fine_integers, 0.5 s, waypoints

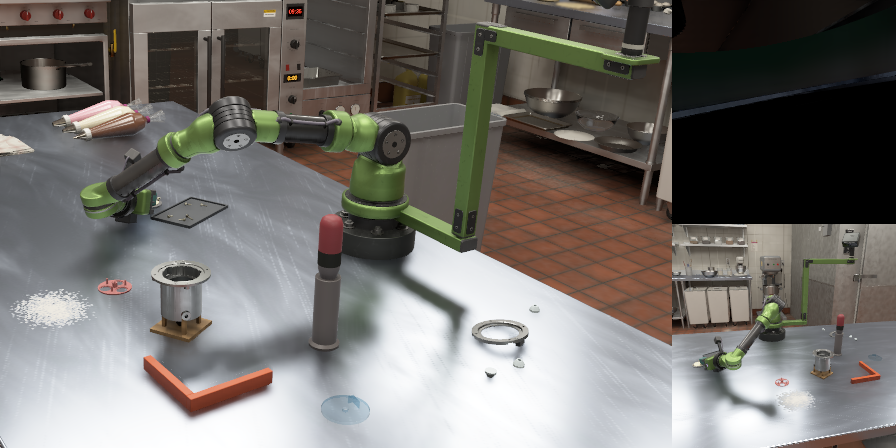R 311 -365 27, -73 -62 -30, 65 -76 0, 6. Camera 1037 1230 657, -57 -74 -36, -81 59 6
31081,-36525,2656,21065,7722,-15497,612

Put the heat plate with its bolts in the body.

31082,-36527,2857,21065,7725,-15502,2153
